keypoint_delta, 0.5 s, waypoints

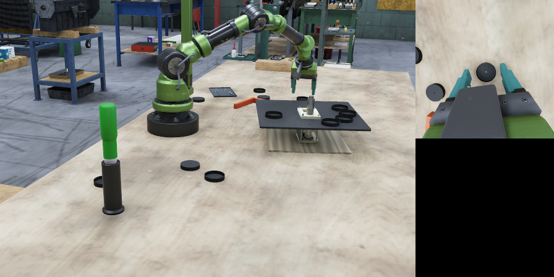R 394 461 1919, 13 91 40, 95 0 -30, 68. Camera 504, 0 33 94, 100 -1 0

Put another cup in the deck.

R501525501
